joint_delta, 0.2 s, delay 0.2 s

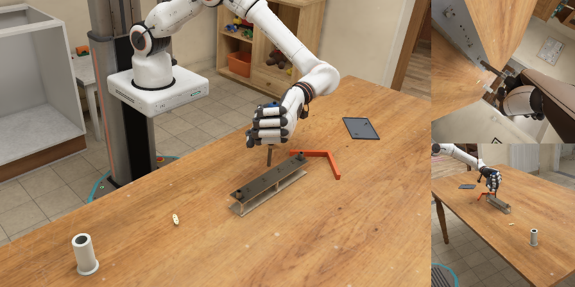R joints -12 48 76 148 -113 -108, 643 -131 185, -63 -75 -20, 78 -60 -18, 0, tips 49 91 145, 29 58 91, 8 54 94, -13 49 87, -30 47 83. Torso joints 448. Base. Camera 1228 -779 717, -60 58 -55, 69 73 1

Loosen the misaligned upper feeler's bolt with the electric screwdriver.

R473539441553453517500t500501499i500507492m499509488r499508491l498508491
